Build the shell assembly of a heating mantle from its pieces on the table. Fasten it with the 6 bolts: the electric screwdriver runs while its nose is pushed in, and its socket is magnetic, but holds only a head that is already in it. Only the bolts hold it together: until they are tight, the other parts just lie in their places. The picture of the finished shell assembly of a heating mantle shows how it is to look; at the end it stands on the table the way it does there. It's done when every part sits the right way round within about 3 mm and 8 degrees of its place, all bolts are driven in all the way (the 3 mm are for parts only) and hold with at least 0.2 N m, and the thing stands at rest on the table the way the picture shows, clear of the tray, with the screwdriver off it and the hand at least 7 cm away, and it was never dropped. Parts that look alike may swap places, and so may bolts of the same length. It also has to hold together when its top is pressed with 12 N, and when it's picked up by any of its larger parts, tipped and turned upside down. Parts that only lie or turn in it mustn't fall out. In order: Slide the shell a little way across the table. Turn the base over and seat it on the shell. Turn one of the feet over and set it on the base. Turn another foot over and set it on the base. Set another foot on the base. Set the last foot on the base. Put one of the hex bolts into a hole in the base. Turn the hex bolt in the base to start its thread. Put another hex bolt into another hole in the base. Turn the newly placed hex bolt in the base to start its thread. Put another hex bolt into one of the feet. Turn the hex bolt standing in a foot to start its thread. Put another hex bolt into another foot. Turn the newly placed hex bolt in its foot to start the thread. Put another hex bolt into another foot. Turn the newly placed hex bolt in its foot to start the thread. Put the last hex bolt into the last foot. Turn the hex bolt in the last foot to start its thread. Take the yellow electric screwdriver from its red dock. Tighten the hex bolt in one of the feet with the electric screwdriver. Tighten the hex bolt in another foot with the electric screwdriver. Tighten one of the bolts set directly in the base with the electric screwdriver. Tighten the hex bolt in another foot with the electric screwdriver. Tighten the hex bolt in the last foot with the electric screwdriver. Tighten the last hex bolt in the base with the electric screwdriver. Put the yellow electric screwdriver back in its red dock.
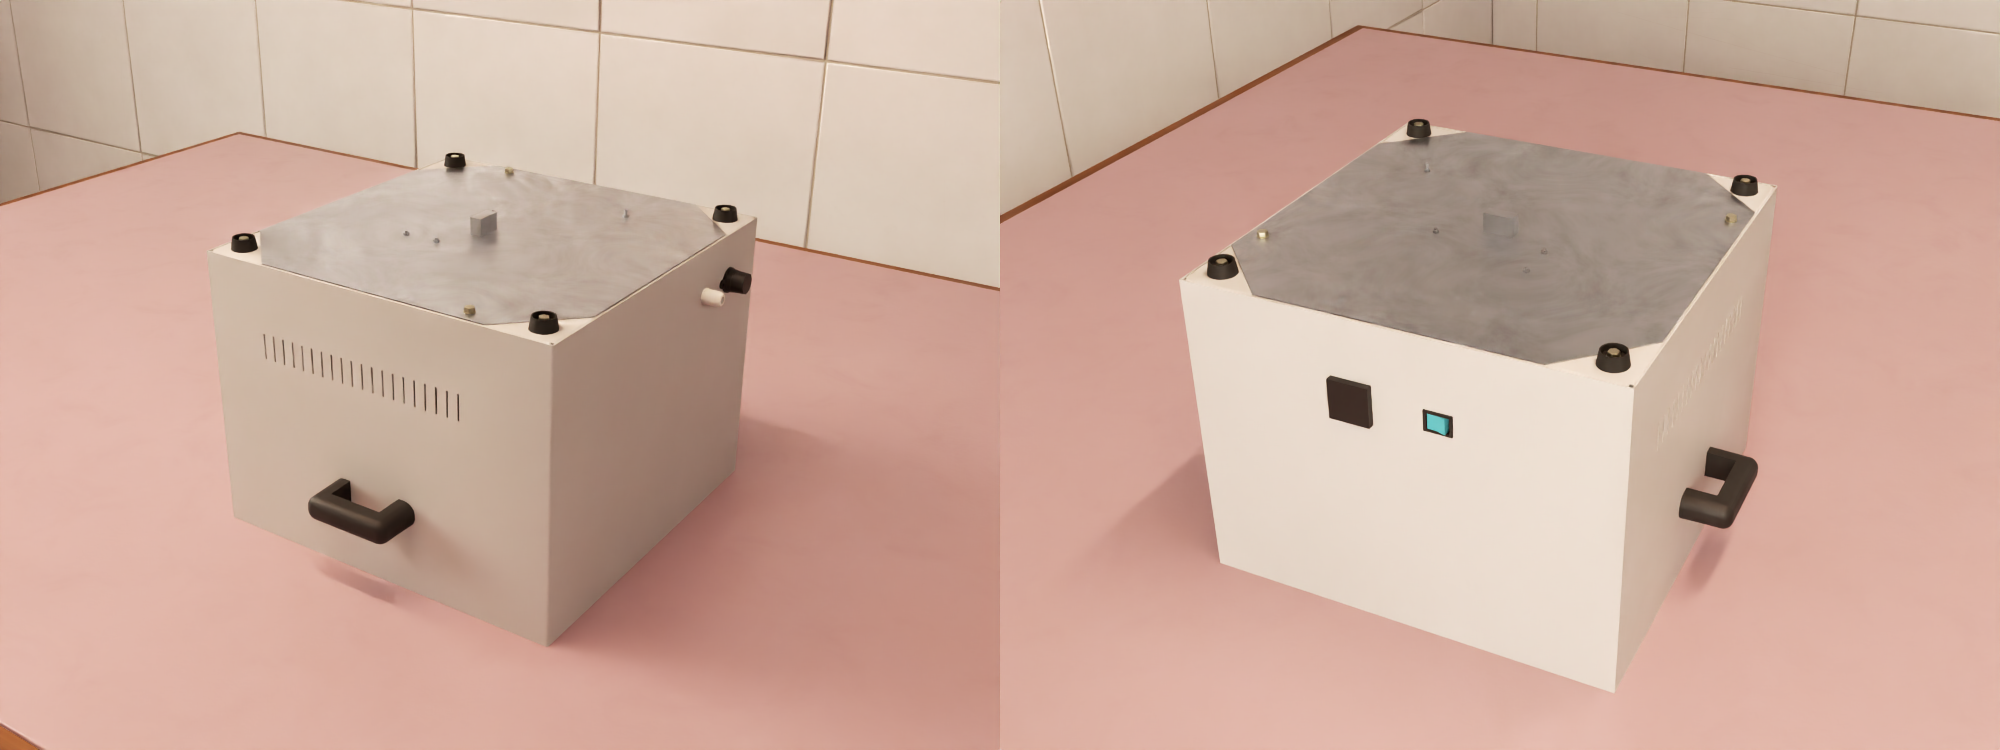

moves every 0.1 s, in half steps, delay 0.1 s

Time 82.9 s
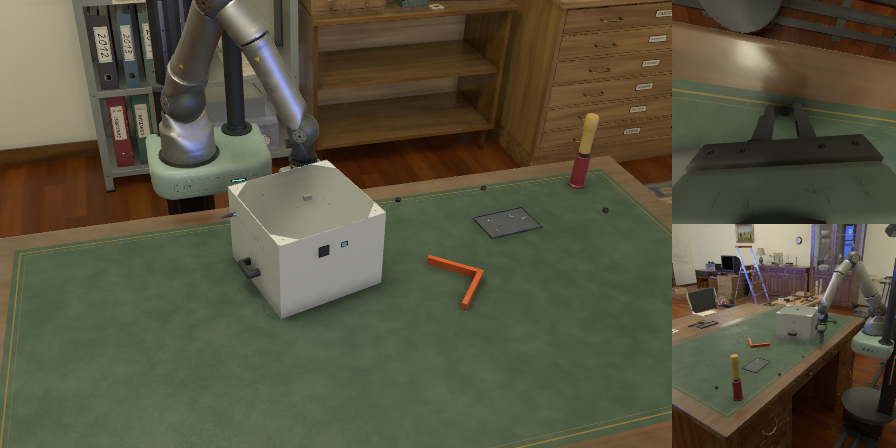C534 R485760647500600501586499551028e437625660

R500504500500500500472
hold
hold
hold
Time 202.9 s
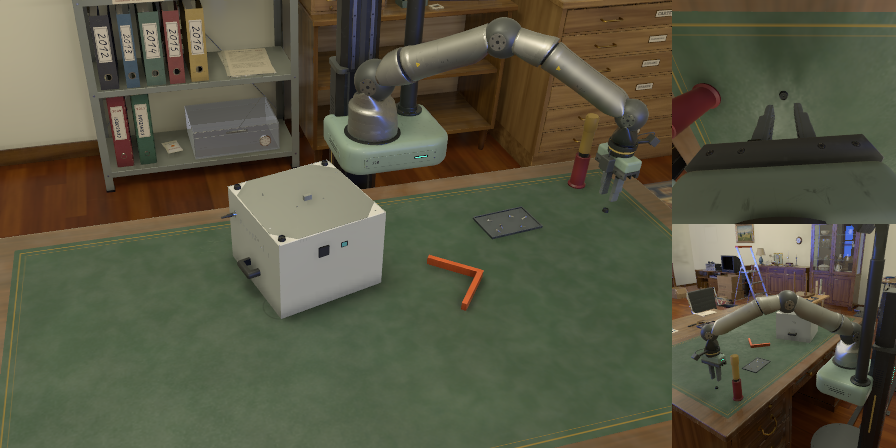C534 R682750657501600500537500407028e608661699

hold
hold
hold
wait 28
R500510500
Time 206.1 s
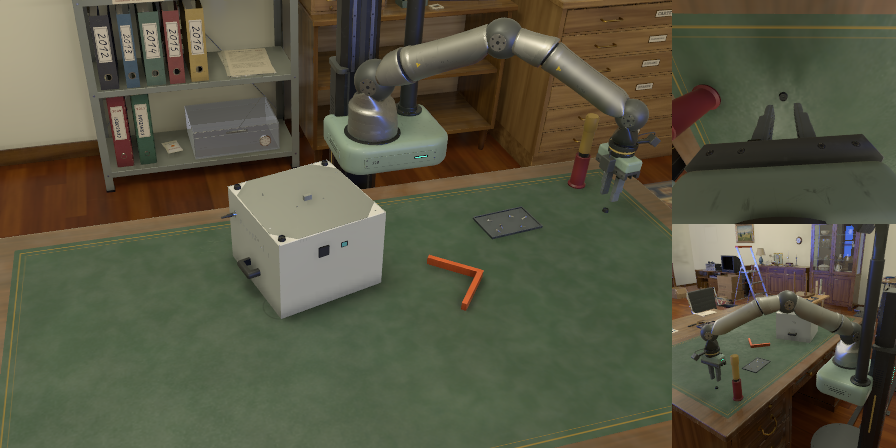C534 R682750657501600500537499407028e608662699

R503522500
R504534502
R503542503
R501538502
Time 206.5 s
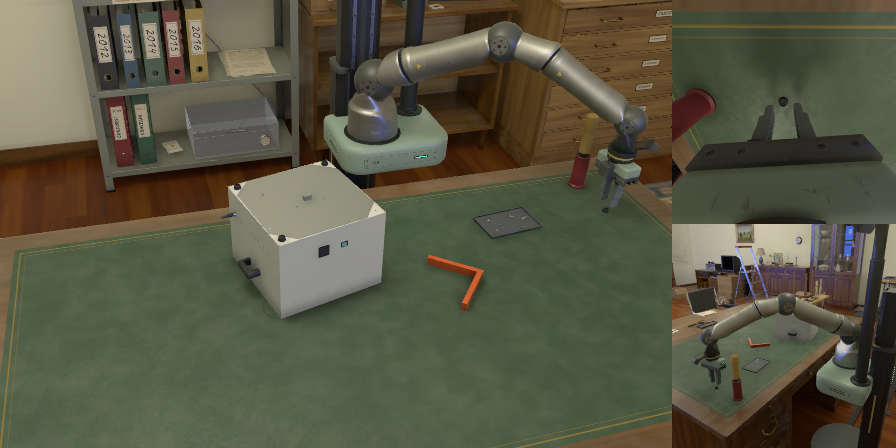C534 R683757657501600500537499407028e610665699

R501528502
R500514500
R500504500502500499472
hold
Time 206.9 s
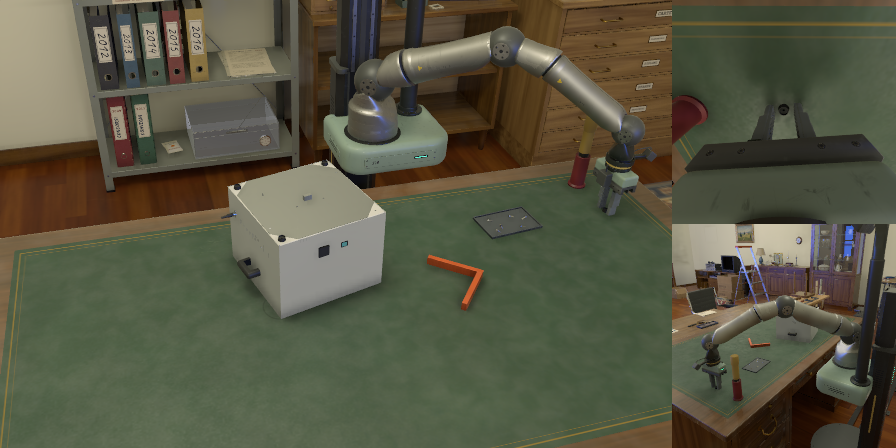C534 R683761657501600500537500407028e611667698

hold
hold
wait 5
Re505500512
hold
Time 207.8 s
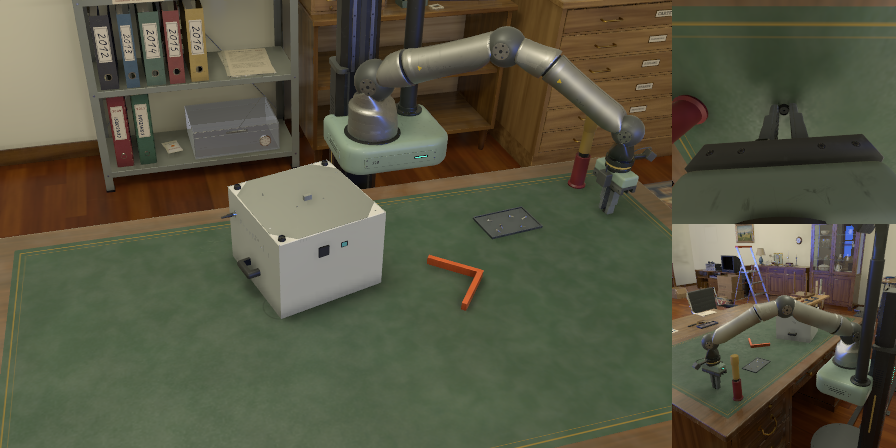C534 R683761657501600501537500407015e610667698

hold
hold
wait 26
R500498500
R499488498
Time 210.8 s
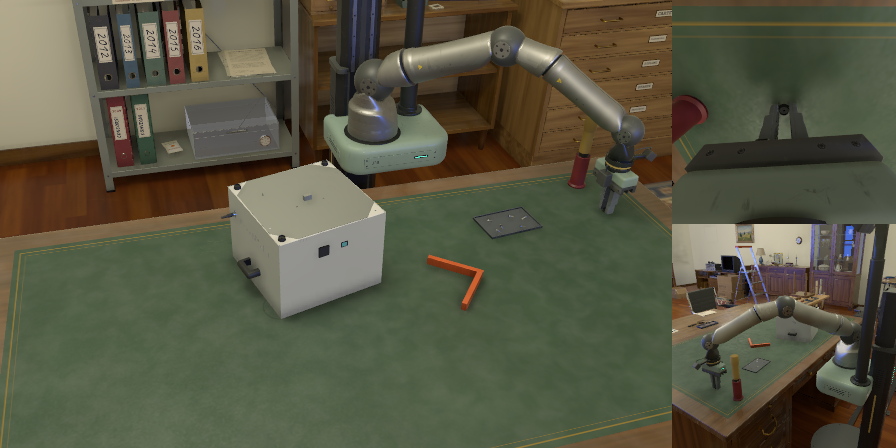C534 R683761657502600500537500407015e611667699

R493476498
R474466490
R452460480
R432458468
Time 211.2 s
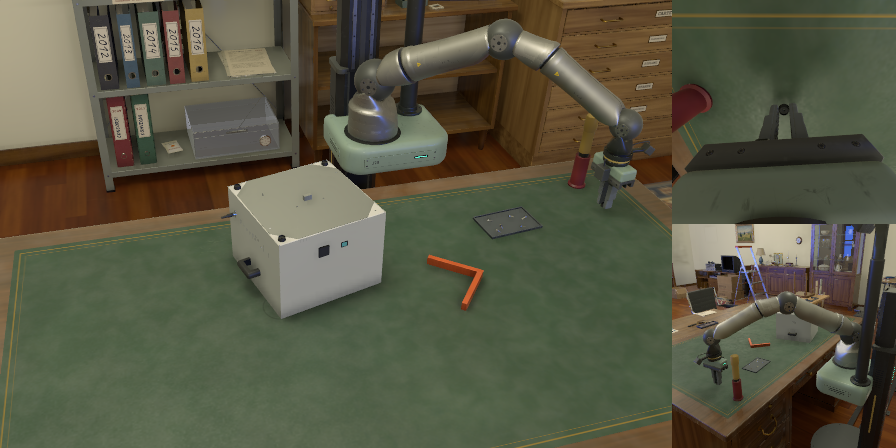C534 R679755656502600500537500407015e609663700

R420458460
R413460458
R413460458
R412460456
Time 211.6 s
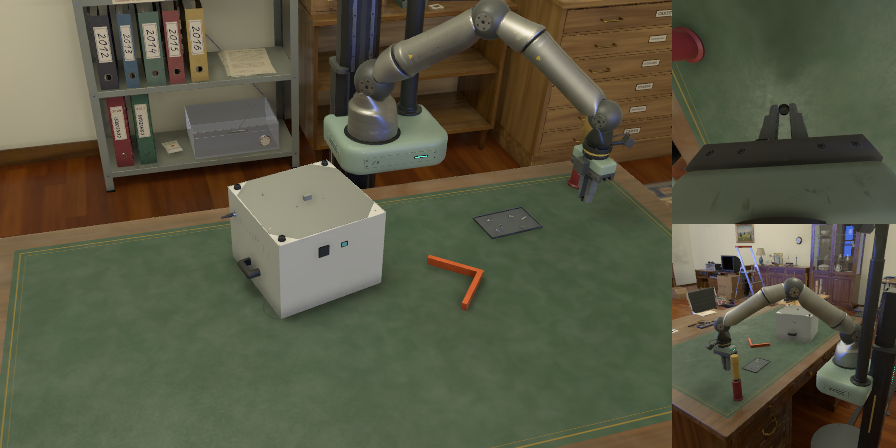C534 R661746647502600500537500407015e598649698

R412462456
R412464456
R413464455
R413464455
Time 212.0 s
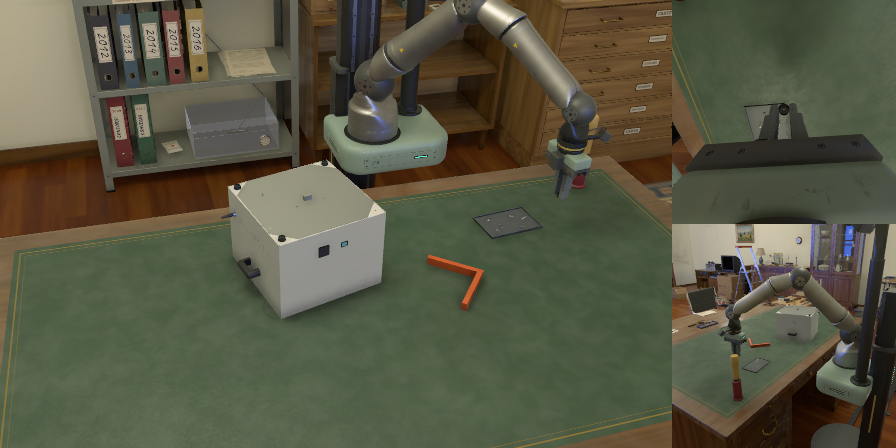C534 R642738638502600500537500407015e587639696

R415466457
R414468459
R414468459
R412470456
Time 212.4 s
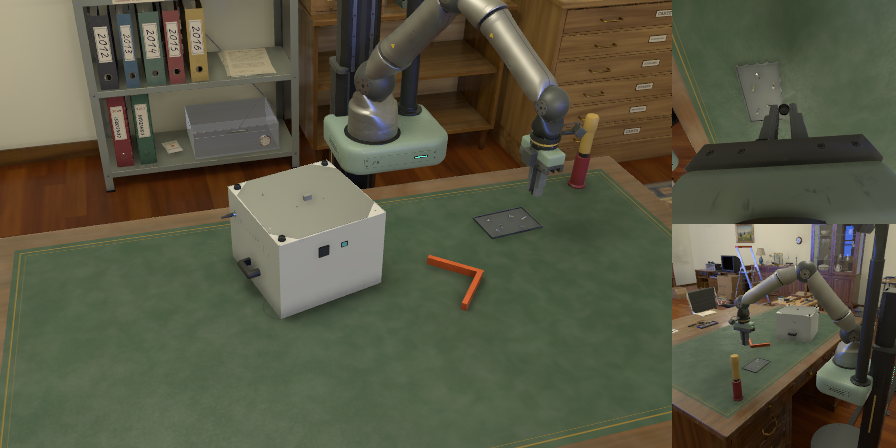C534 R620729627502600500537500407015e573631694

R410472455
R410472455
R410472455
R410474455
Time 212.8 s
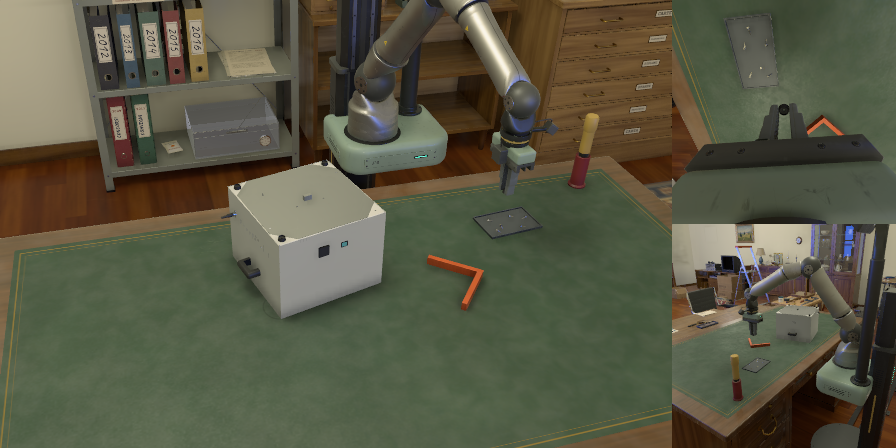C534 R602724619502600500537500407015e567628693

R410474455
R412476454498500501500
R412476451
R412476454
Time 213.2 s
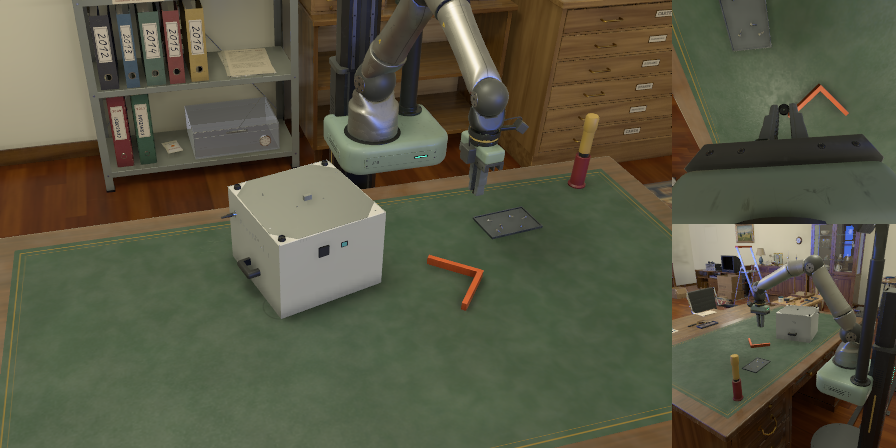C534 R583718608502600500537499407015e559627690

R412476456
R410476458
R410478458
R411480459
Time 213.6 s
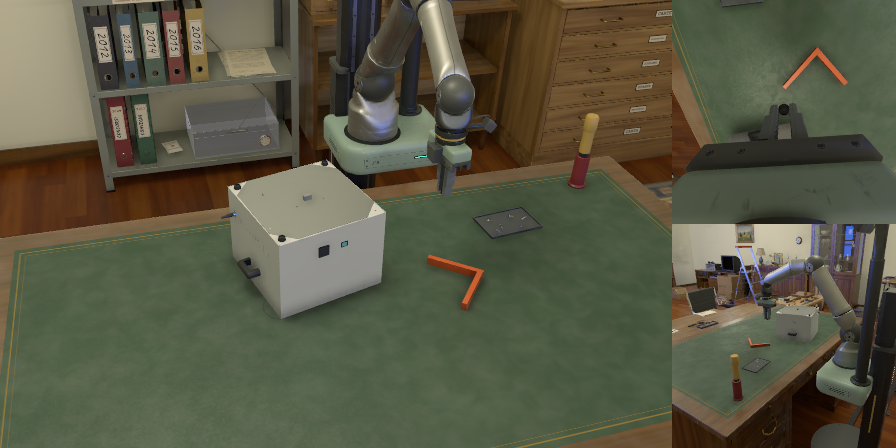C534 R563713599502600500537499407015e552627686

R410480460
R407480457
R408480455
R415482454
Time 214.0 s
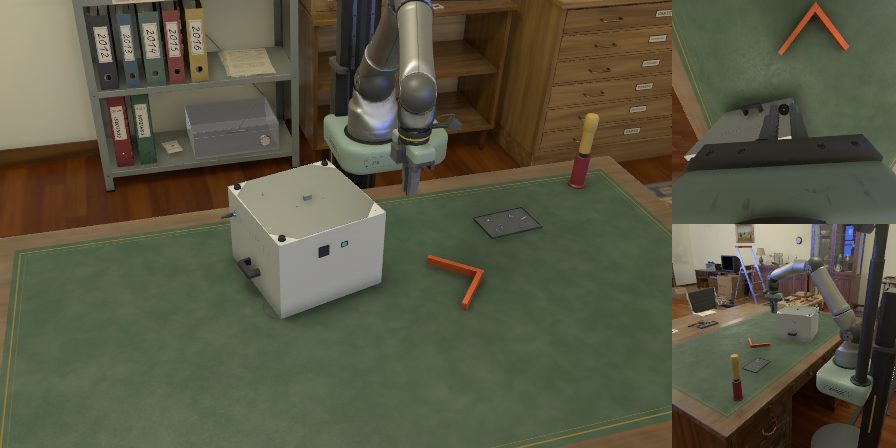C534 R542708589502600500537499407015e546630679

R424484459
R443488469
R463490481
R484494490
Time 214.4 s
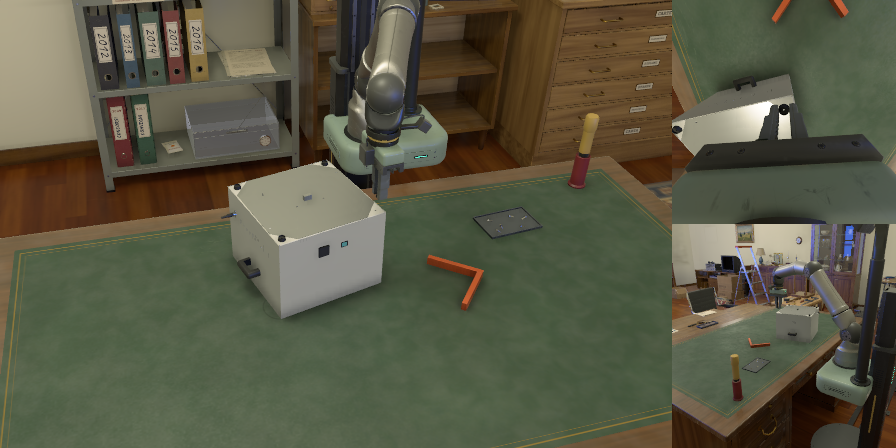C534 R527705582502600500537499407015e539635672

hold
hold
hold
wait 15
R500506500
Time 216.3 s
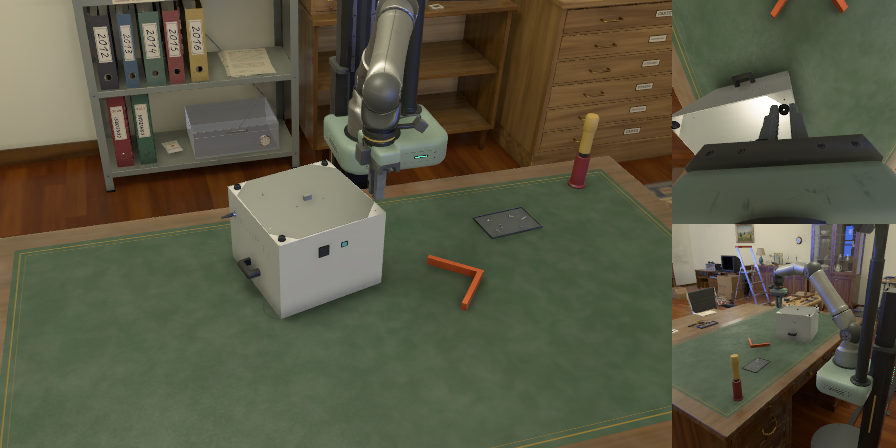C534 R526704581502600500537499407015e538636671

R500522500
R500534500
R500534500
R500528500
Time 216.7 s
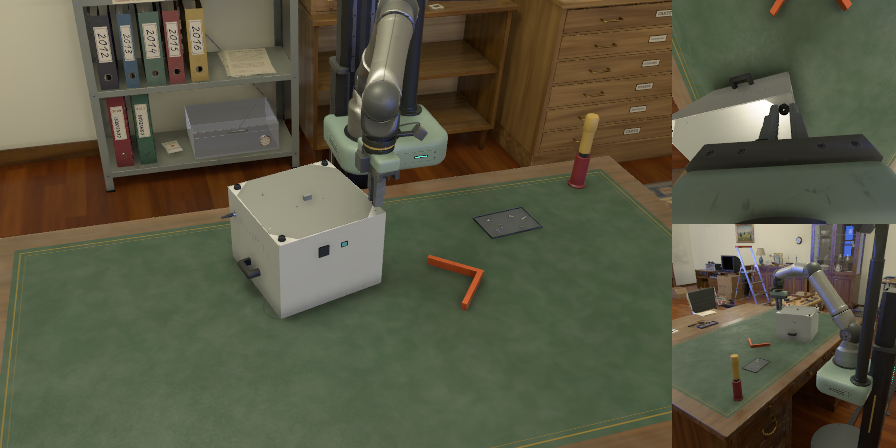C534 R526710581502600500537499407015e538637670

R502518499
R500508500
hold
R500500500
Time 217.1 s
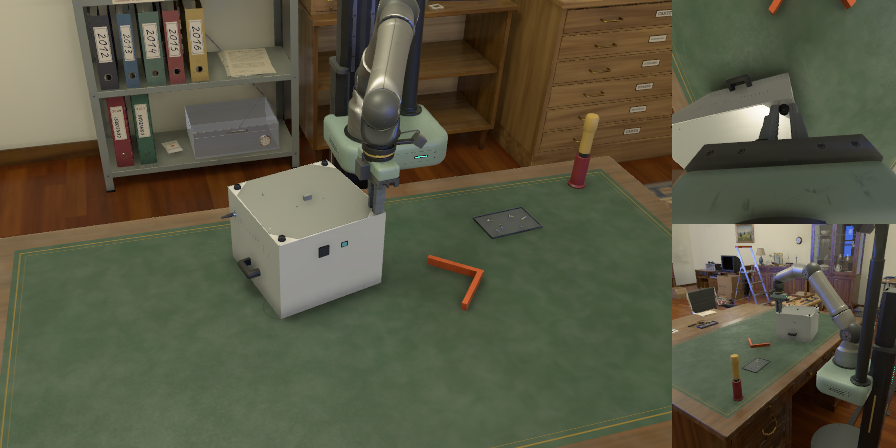C534 R526713581502600499537499407015e539637669

hold
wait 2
R500500500500500500514
R500500500500500500511
hold
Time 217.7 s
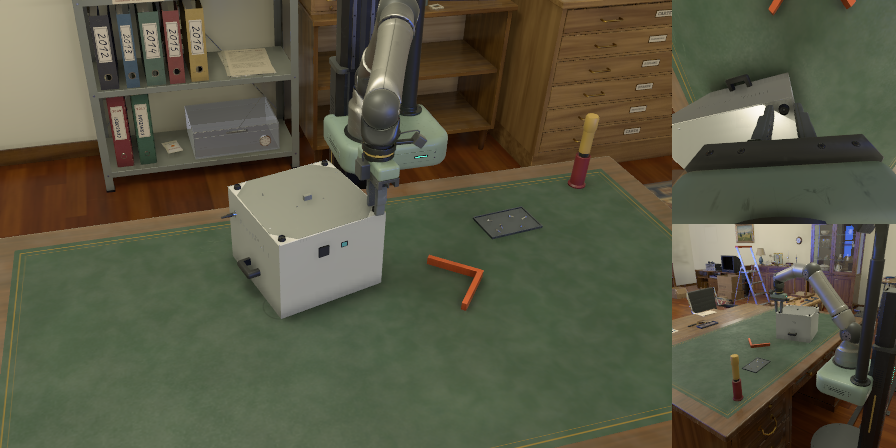C534 R526713581502600500537499407028e539637669

hold
R500496500
R498486501
R498472501
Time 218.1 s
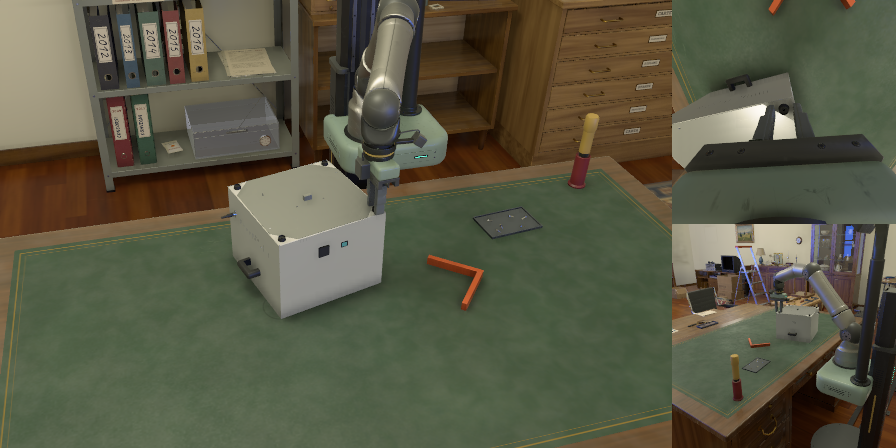C534 R526712581502600500537499407026e539637670

R500460500
R500458497
R499468498
R500480500
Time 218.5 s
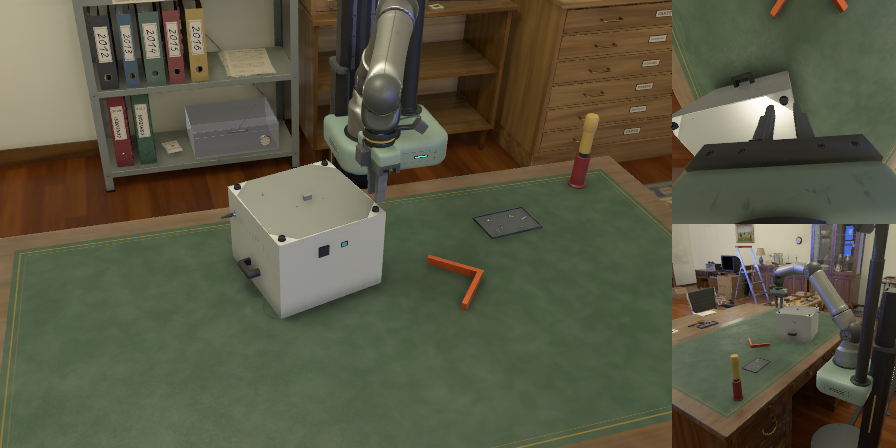C534 R526703581502600499537499407026e538636670

R500490500
hold
hold
hold
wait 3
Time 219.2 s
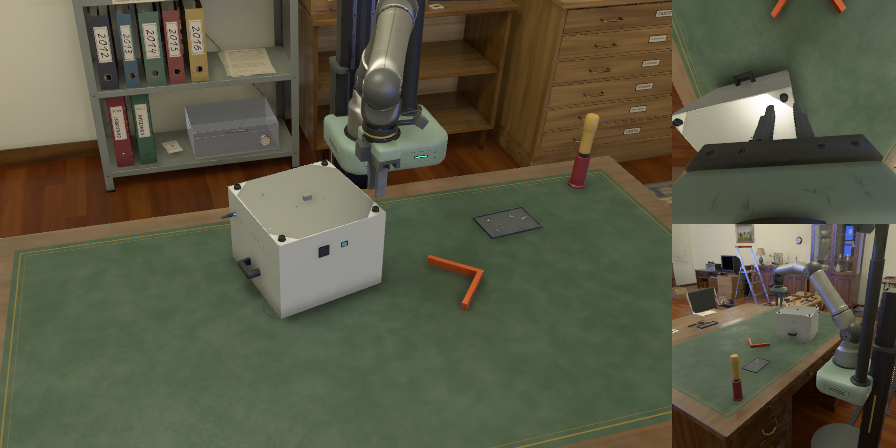C534 R526702581502600500537499407026e538636671

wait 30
R508502504500500500540
R520504512500500500540
R536508525500500500540
R555514538500500500539
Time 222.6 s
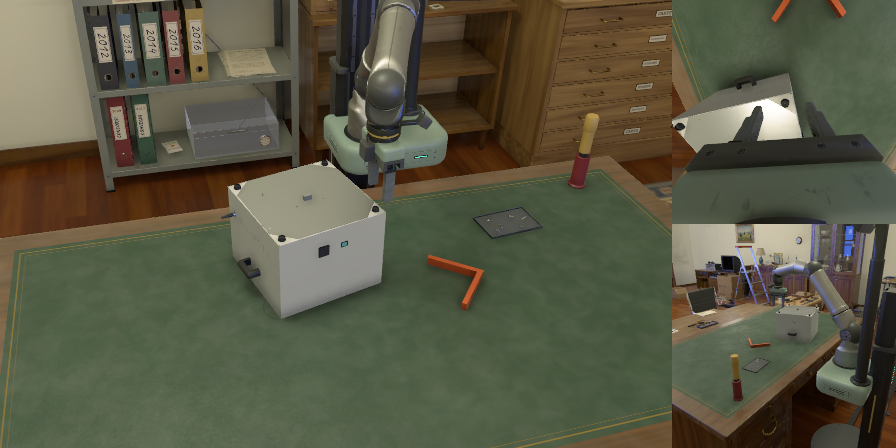C534 R531703583502600500537499407069e540634673

R570520546
R578522550
R579522551
R580522553
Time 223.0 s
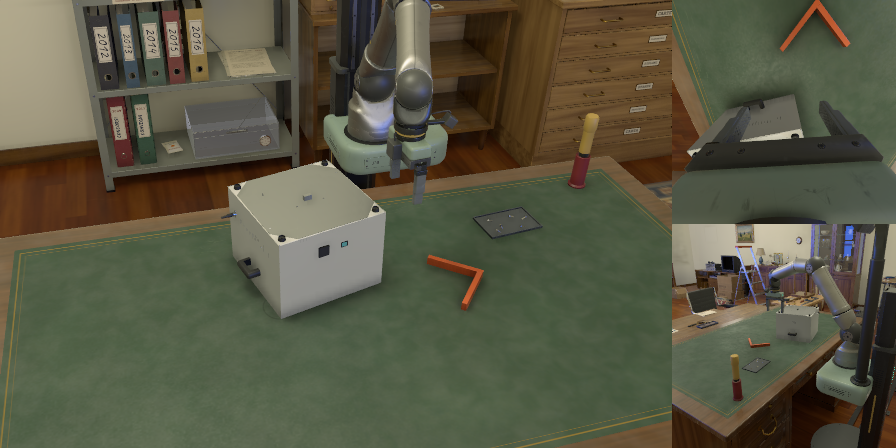C534 R545707593502600499537499407100e545629680

R582522554
R582522554
R580520553
R579520551
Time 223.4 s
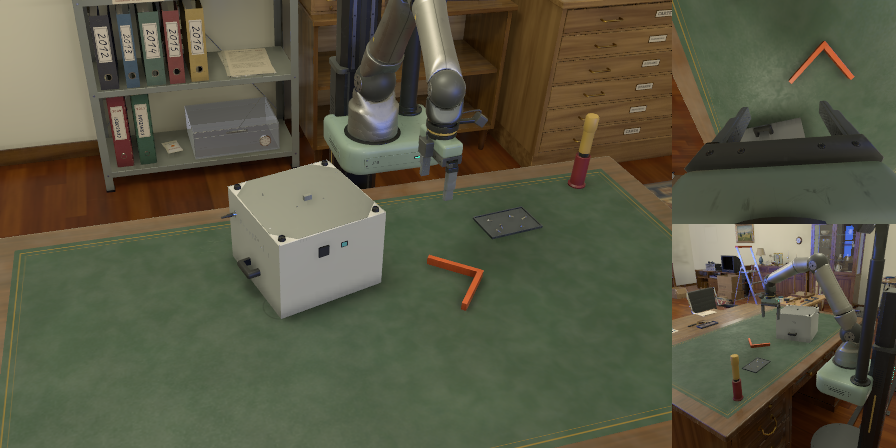C534 R563712605501600500537499407100e550625689

R580518553
R585518552
R585520552
R583524553
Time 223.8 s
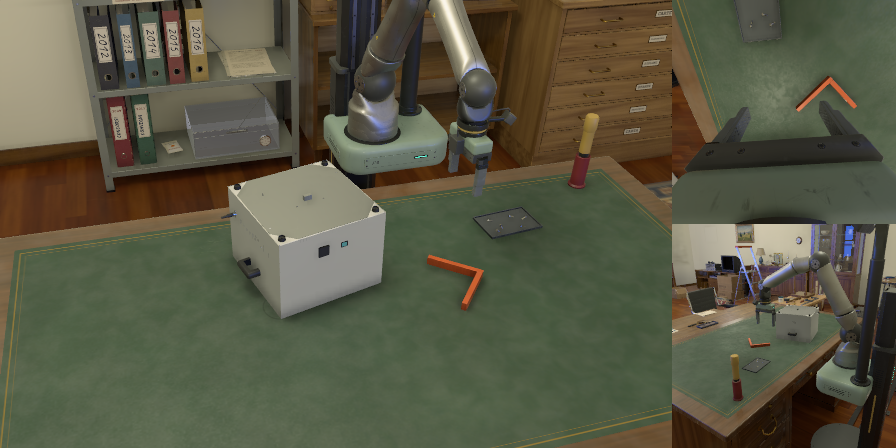C534 R584717617501600500537499407100e556623696

R580524556
R582520554
R580518553
R579520551
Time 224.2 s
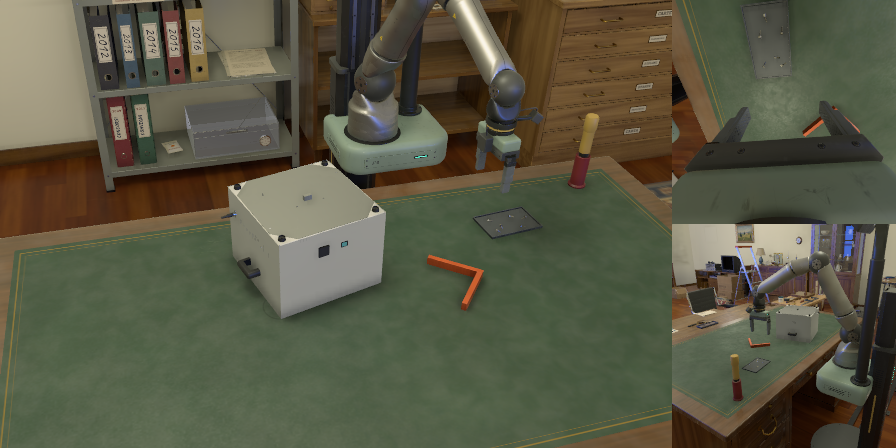C534 R600722628501600500537499407100e560623699

R577520548
R573518544
R559514537
R540510526
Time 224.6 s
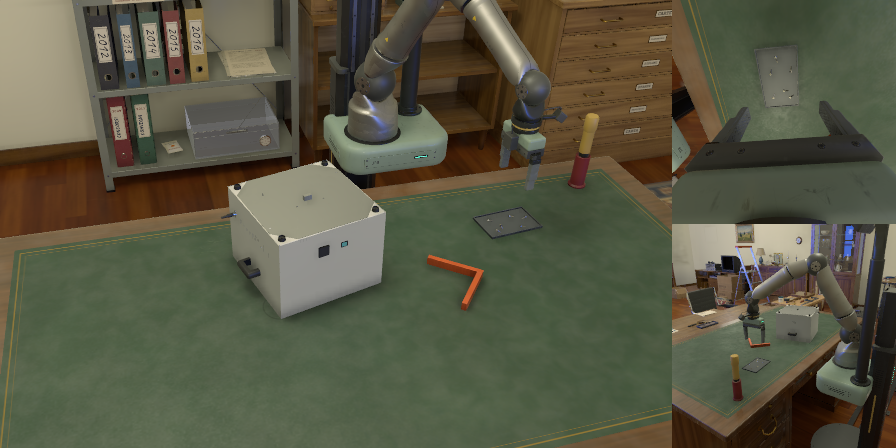C534 R616726638501600500537499407100e567624702

R521506513
R509502505
hold
hold
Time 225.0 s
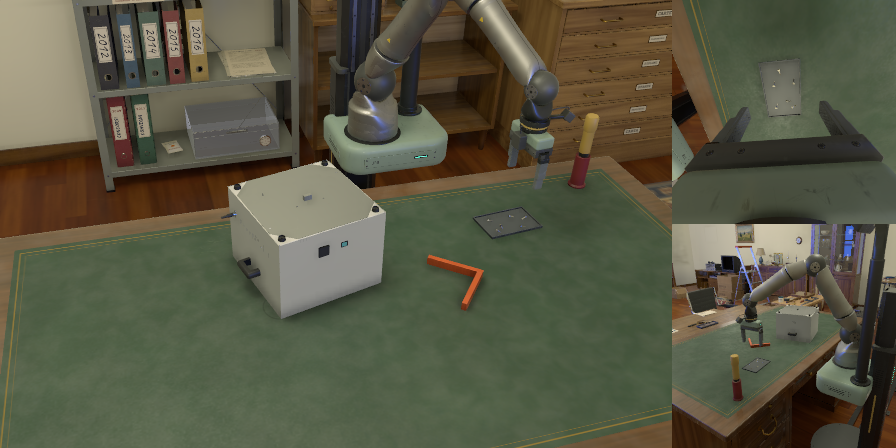C534 R620727641501600500537499407100e570625703

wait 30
R500500500500498500460
R497506500500492500460
R494512499500482500460
R490522498500466500460
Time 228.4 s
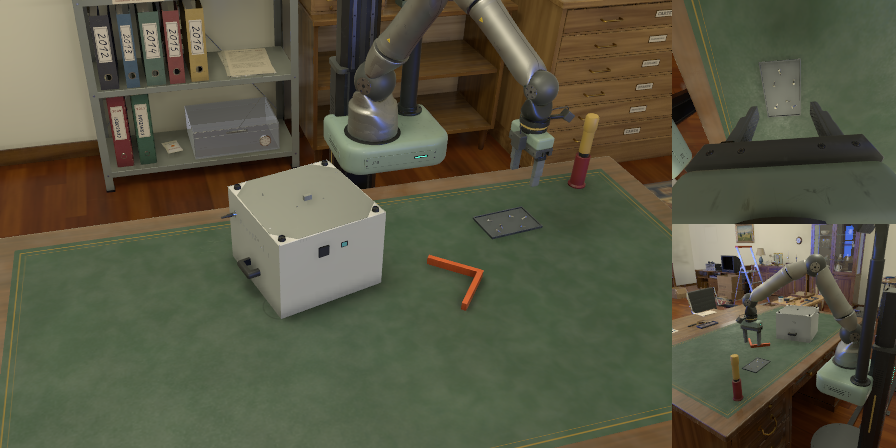C534 R620727641501600500540499408061e570625702

R489528496500452500500
R488534495500444500500
R485536494500440500500
R485534494502438499500
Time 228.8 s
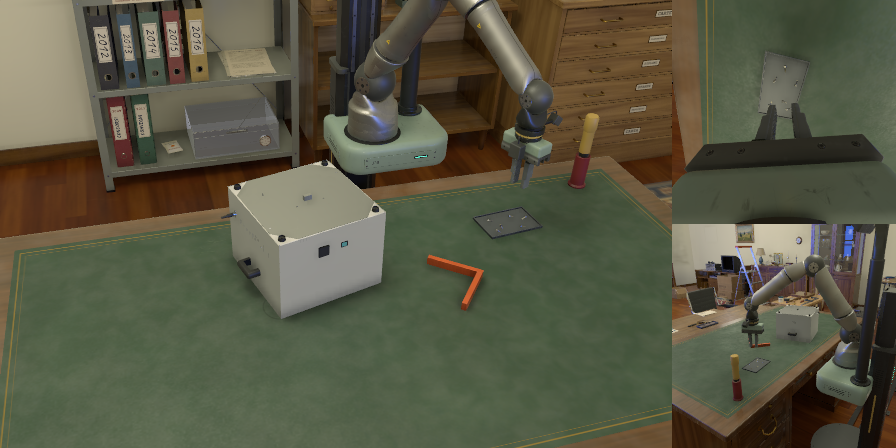C534 R618733640501600500568499427021e569626699

R485534497500438500500
R483536496500438500500
R485536494500438500500
R485536494500438500500
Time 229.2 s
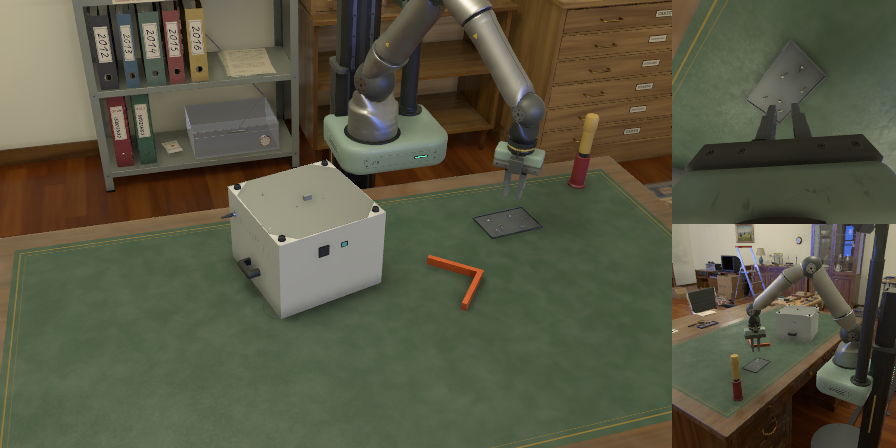C534 R614742639501600501596499472021e567628692

R487536497500438500500
R486534496500440500500
R486532496500446500500
R489524496500458500500
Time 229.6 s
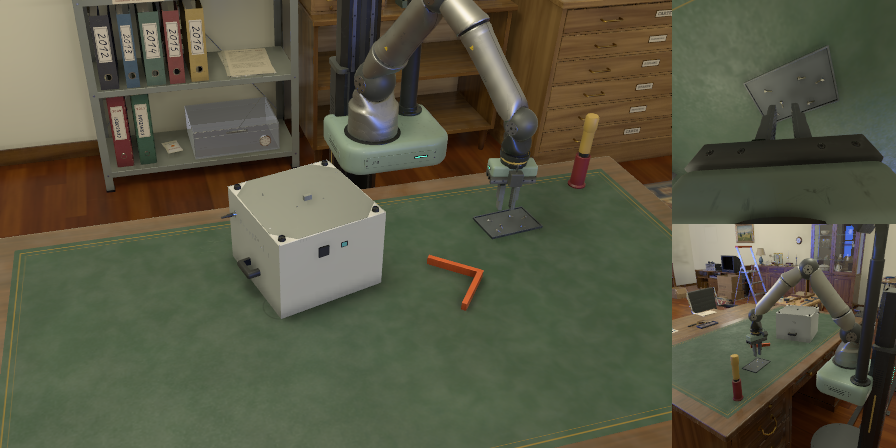C534 R612749639501600502599499513021e566630688

R495516497500472500500
R499508498500484500500
R500502500
hold
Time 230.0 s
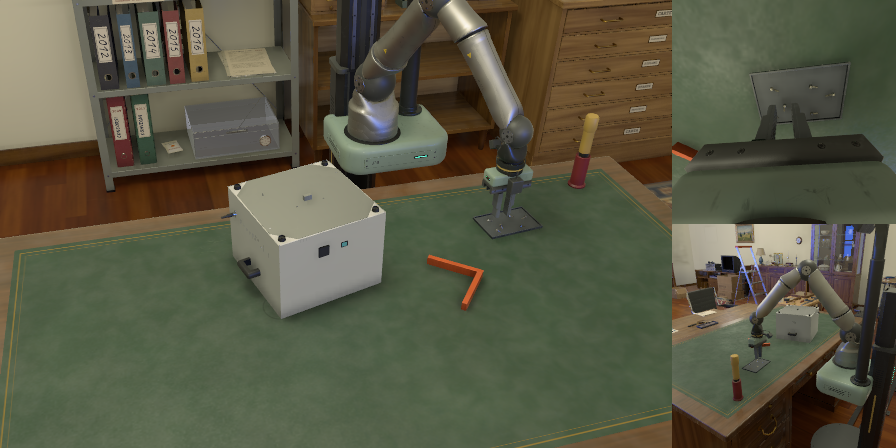C534 R610753638500600502593499536021e565632685

hold
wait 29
R500504500500502500491
R500510500500508500500
R501516502500512500500
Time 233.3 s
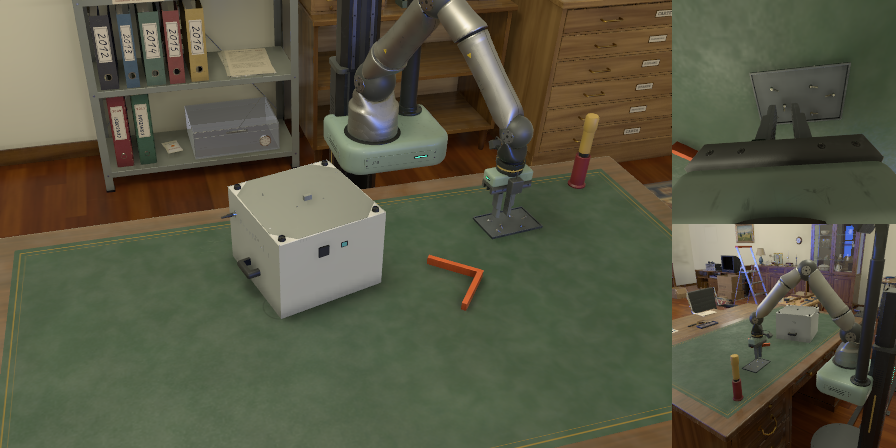C534 R610753638500600502593499536019e565632685

R503522500500514500500
R501524502500512500500
R501520502500508500500
R500516500
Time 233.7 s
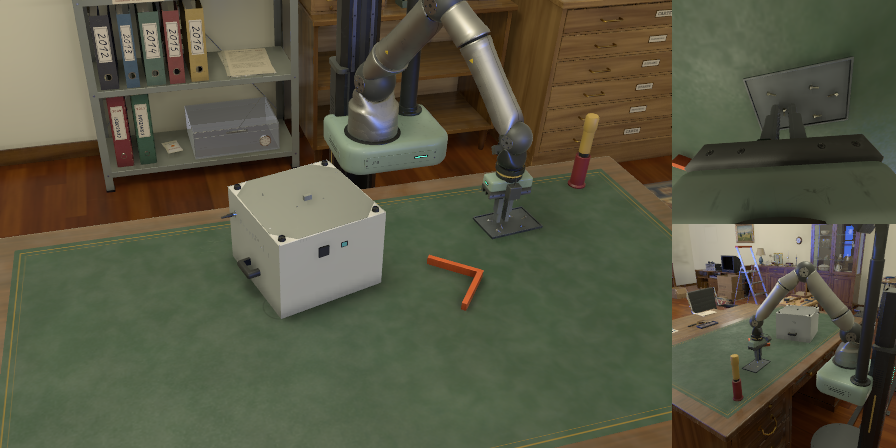C534 R610758638501600502596499527012e567634684

R500514500
R500510500
R500508500
hold
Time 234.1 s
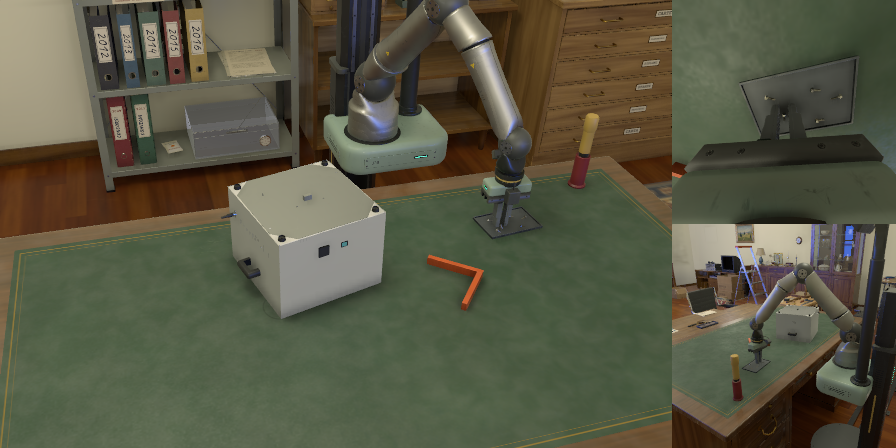C534 R610761639501600502597499525012e568636682

R500504500
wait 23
R500502500
R500500500
hold
hold
hold
R499502498
hold
hold
hold
hold
hold
hold
hold
hold
hold
hold
hold
R500502500500500500488
hold
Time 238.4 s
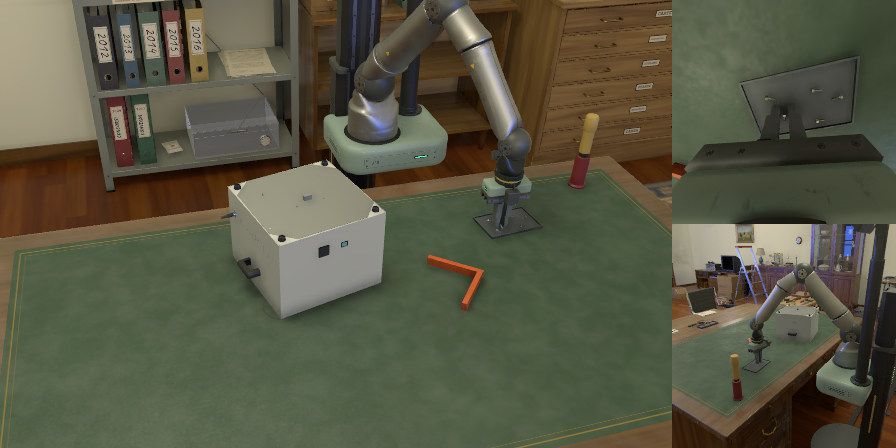C534 R610761638501600502597499525012e568636682

hold
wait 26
R500500500
R500488500
R494474499503498500500
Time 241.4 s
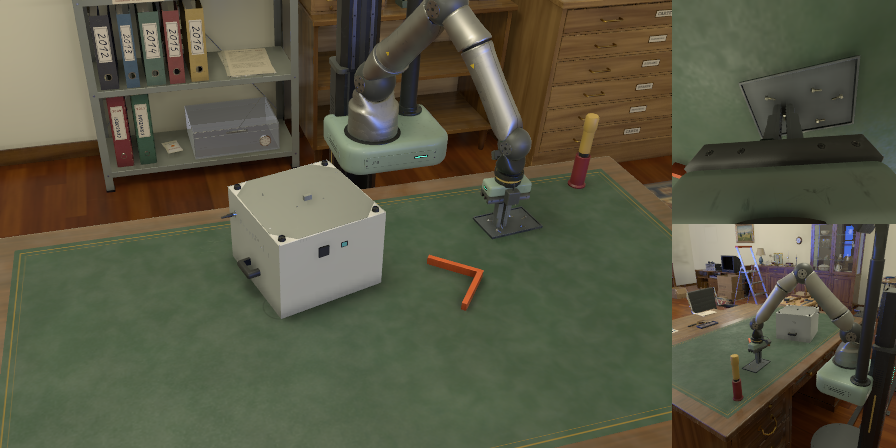C534 R610761638501600502597499525006e568636682

R475462495510492502500
R451458488521482506500
R431452482530474508500
R417450478536468512500
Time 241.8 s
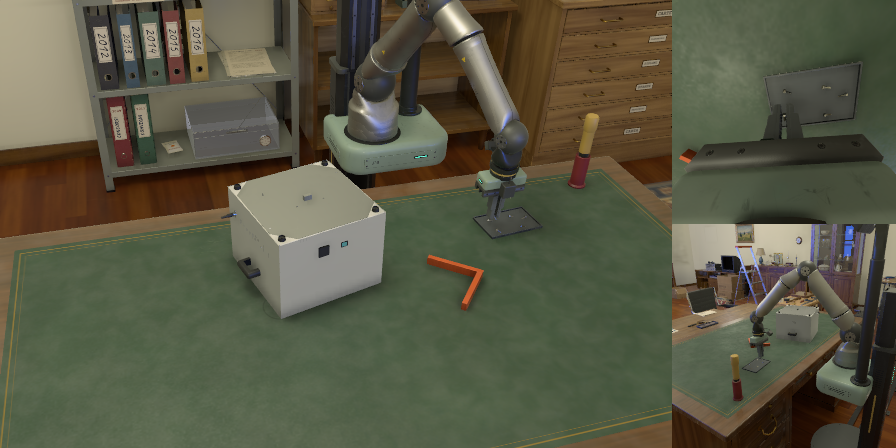C534 R600750636496599516593498537006e560633680

R411450478537466516500
R411452478538464521500
R411452480536464522500
R410452479533464524500
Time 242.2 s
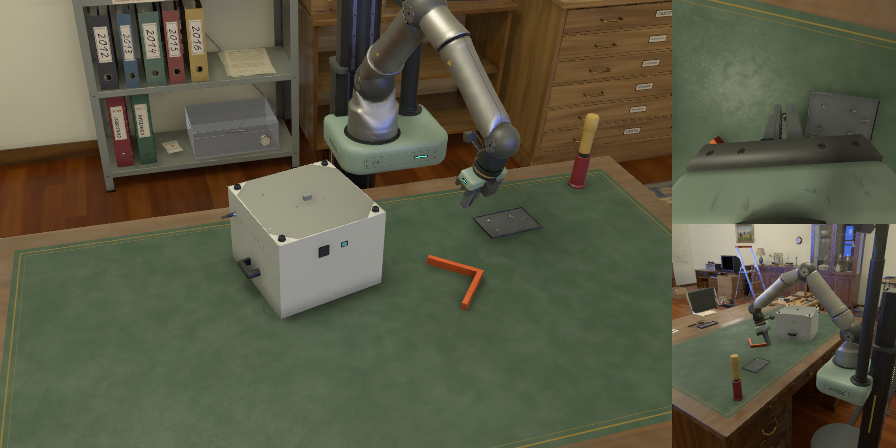C534 R583741632479591536582496557006e555636675

R411450480531464528500
R412450479530464530500
R411448478527464532500
R410448476525464534500
